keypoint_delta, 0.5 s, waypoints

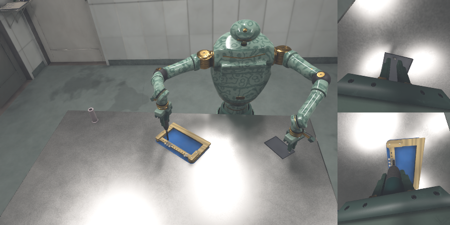R -136 1084 1134, 0 100 0, 55 0 84, 35. L 566 1233 1000, 1 100 0, -87 1 -49, 18. Base. Camera 1282, -7 66 74, 99 11 0

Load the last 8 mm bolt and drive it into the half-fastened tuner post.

R500499500506500509495500492 L498509502500500501500500501 B500500500
